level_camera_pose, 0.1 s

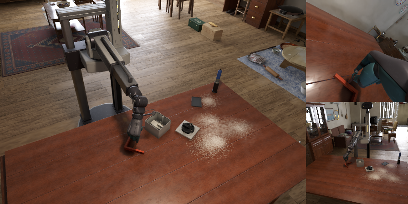R -55 1037 842, 0 100 0, -23 0 -97, 0, tips 15 40 122, 16 58 121, 6 33 76, -8 29 69, -17 31 61. Base. Camera 1919, 2 66 75, 100 -3 0
R486759460500600500477500403000t500500500i500500500m500500500r500500500l500500500 B500500500

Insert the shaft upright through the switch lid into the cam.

R486758460500600500477500403000t501506498i501495499r500500499l501500502
